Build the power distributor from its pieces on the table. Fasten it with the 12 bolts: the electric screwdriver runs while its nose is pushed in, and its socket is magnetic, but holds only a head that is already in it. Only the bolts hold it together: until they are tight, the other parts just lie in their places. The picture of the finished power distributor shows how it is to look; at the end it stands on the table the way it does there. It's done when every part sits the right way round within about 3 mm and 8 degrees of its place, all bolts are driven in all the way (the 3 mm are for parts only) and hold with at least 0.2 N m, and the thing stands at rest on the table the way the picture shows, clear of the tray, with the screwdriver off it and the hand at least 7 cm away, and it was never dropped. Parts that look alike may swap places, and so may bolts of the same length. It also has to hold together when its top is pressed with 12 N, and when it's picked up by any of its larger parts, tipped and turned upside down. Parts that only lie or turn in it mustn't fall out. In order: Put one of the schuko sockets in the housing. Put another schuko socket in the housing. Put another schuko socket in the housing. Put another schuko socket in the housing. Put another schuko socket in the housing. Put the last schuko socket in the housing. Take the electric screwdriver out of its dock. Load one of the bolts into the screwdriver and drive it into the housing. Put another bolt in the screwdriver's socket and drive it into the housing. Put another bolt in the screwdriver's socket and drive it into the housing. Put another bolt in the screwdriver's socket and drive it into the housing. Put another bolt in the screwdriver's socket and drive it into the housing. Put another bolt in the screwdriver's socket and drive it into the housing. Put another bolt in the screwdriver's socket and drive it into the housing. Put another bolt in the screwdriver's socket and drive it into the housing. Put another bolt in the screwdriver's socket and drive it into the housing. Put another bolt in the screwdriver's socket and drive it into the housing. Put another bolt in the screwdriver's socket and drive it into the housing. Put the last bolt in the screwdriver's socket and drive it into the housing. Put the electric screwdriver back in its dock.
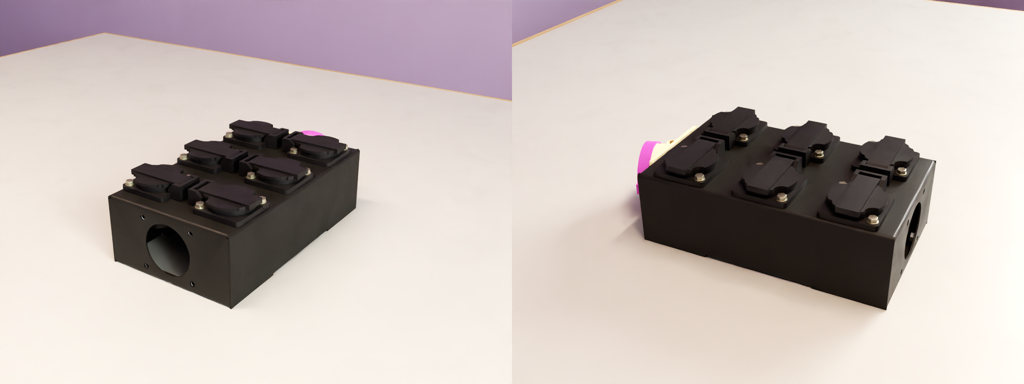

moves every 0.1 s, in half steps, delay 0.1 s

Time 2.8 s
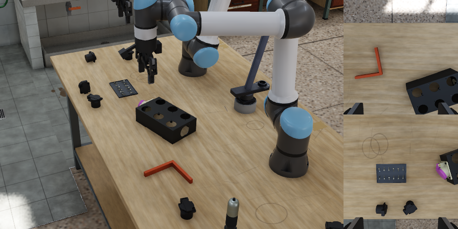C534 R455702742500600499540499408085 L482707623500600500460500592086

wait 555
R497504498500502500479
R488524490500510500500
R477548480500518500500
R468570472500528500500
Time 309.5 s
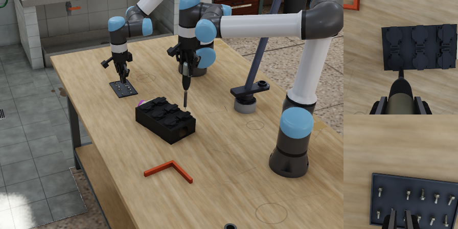C534 R449781747504600499454503589010 L521727672500600498436502577034

R495530504
R500522500501502503500
hold
hold
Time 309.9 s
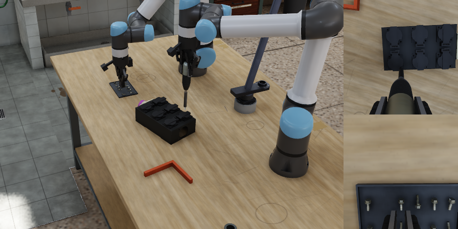C534 R449787748501600500460500592010 L521727672500600498436502577034

R500500500
hold
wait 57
L499502502
L499506502
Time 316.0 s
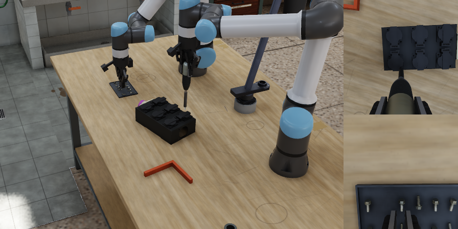C534 R449787748501600500460500592010 L521727672500600498436501577034

L499508502
L499508502
L500510500
L502508501
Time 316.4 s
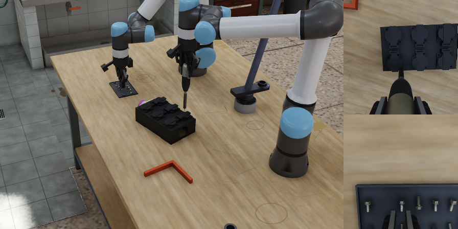C534 R449787748501600500460500592010 L521730673500600498436502577034

L500508500
L500506500
L500504500
L500502500
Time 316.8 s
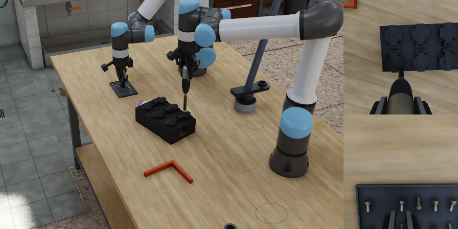C534 R449787748501600500460500592010 L521732673500600498436502577034

hold
hold
L500498500
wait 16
L502498501
hold
hold
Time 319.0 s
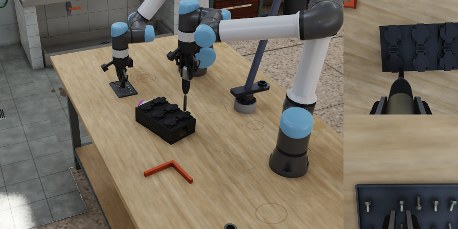C534 R449787748501600500460500592010 L521732673500600498436502577034

hold
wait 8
L501504498
L501510498
L500512500
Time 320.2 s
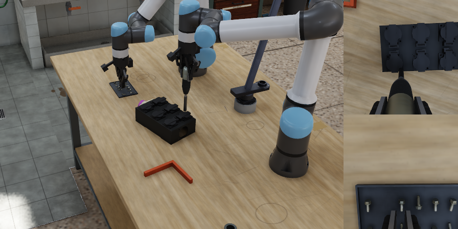C534 R449787748501600500460500592010 L521733672500600498436501577034

L500510500
L500512500
hold
L500510500
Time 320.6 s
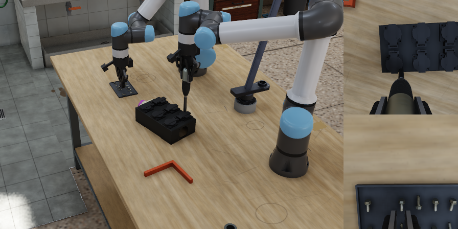C534 R449787748501600500460500592010 L521734673500600498436502577034

hold
hold
L502510501
hold
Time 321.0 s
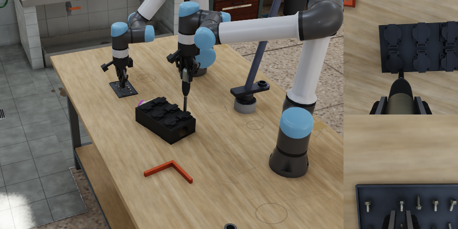C534 R449787748501600500460500592010 L521734673500600498436502577034

hold
L501512498
hold
hold
